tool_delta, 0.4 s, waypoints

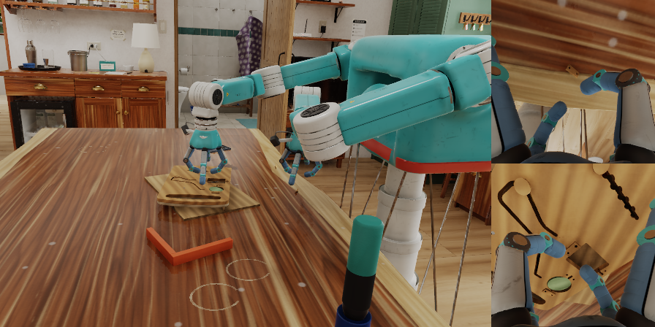R -95 354 1015, 0 100 0, 100 0 2, 26, tips 0 -20 111, 96 0 109, 0 20 111, -94 0 111. L 168 354 1030, 0 100 0, -94 0 35, 26, tips 0 19 111, 96 0 109, 0 -20 111, -96 0 109. Base. Camera 1166, 1 30 95, 100 -5 0

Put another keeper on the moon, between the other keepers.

R500500500500500500499i501500500m500500500r497500497 L504489546500500495501t500500500i499500501m500500500r500500500 B500500500
